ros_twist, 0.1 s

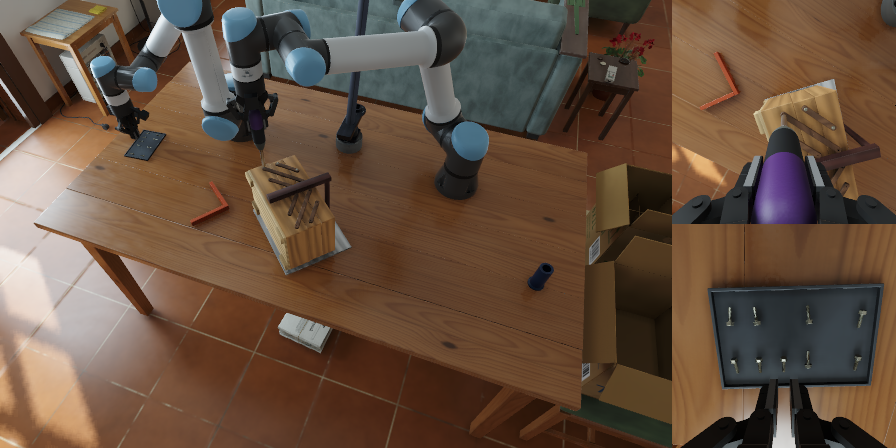R 261 -761 47, 0 0 -100, 100 7 0, 10. L 387 -145 375, 0 0 -100, -50 87 0, 35. Camera 1204 375 1169, -57 -20 -80, -34 94 0

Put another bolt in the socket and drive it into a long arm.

right_twist: {linear: {x: 0.000, y: 0.000, z: 0.000}, angular: {x: 0.00, y: 0.00, z: 0.00}}
right_gripper: {position: 0.010}
left_twist: {linear: {x: 0.000, y: 0.000, z: -0.020}, angular: {x: 0.00, y: 0.00, z: 0.00}}
left_gripper: {position: 0.026}
